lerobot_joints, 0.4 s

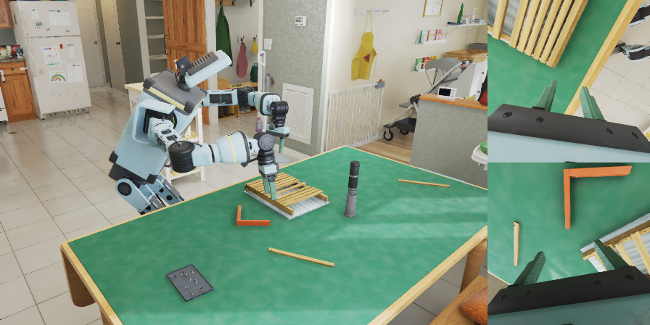R joints 106 61 -70 88 -107 92 6, 573 -455 134, 15 -13 -98, -29 94 -17, 94. L joints 124 6 -92 64 -82 88 -64, 583 -3 152, -4 -6 -100, -84 54 0, 44. Torso joints 366. Base. Camera 616 -1802 804, -10 92 -37, 99 11 0
{"right_j1.pos": 106.3, "right_j2.pos": 61.2, "right_j3.pos": -70.4, "right_j4.pos": 87.7, "right_j5.pos": -107.2, "right_j6.pos": 92.5, "right_j7.pos": 6.4, "right_grip.pos": 85, "left_j1.pos": 123.7, "left_j2.pos": 5.9, "left_j3.pos": -92.3, "left_j4.pos": 64.4, "left_j5.pos": -81.8, "left_j6.pos": 88.0, "left_j7.pos": -64.2, "left_grip.pos": 40, "t1.pos": 366.3, "forward.pos": 0.0, "left.pos": 0.0, "turn_left.pos": 0.0}

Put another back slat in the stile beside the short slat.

{"right_j1.pos": 110.0, "right_j2.pos": 53.3, "right_j3.pos": -77.7, "right_j4.pos": 69.1, "right_j5.pos": -118.7, "right_j6.pos": 86.3, "right_j7.pos": -9.9, "right_grip.pos": 91, "left_j1.pos": 124.0, "left_j2.pos": 6.0, "left_j3.pos": -92.1, "left_j4.pos": 64.5, "left_j5.pos": -81.7, "left_j6.pos": 88.2, "left_j7.pos": -64.2, "left_grip.pos": 40, "t1.pos": 363.8, "forward.pos": -0.1, "left.pos": -0.2, "turn_left.pos": 0.0}
